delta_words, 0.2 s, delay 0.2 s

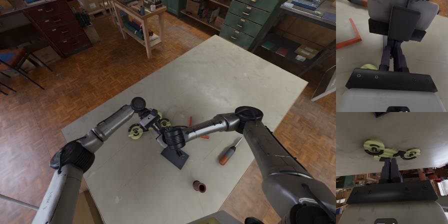R -27 602 177, -32 89 33, -70 1 -71, 2. L -46 577 195, 63 46 -62, -70 0 -71, 13. Base. Head -16 62. Camera 733, 0 88 47, 100 0 0

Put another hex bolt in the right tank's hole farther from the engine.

R close 2 L right 1 down 1 near 1 tipaway 0 close 13 B500500500
